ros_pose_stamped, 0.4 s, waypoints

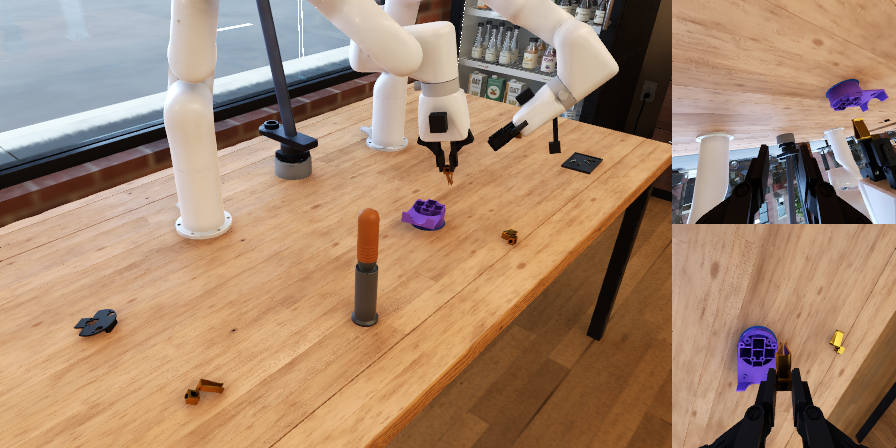R 437 53 157, 16 10 -98, 91 37 18, 16. L 457 249 153, -58 -41 -70, 41 -89 18, 31. Camera 1011 -902 645, -59 62 -51, 73 69 0
right_pose: {position: {x: 0.4375, y: 0.0534, z: 0.1572}, orientation: {x: 0.554, y: 0.827, z: 0.085, w: 0.038}}
right_gripper: {position: 0.0158}
left_pose: {position: {x: 0.4573, y: 0.2486, z: 0.1533}, orientation: {x: 0.908, y: 0.165, z: -0.349, w: 0.162}}
left_gripper: {position: 0.0312}

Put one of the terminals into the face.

right_pose: {position: {x: 0.4435, y: 0.0257, z: 0.1217}, orientation: {x: 0.603, y: 0.798, z: 0.004, w: 0.000}}
right_gripper: {position: 0.0000}
left_pose: {position: {x: 0.4272, y: 0.3387, z: 0.1379}, orientation: {x: 0.953, y: 0.036, z: -0.253, w: 0.164}}
left_gripper: {position: 0.0310}
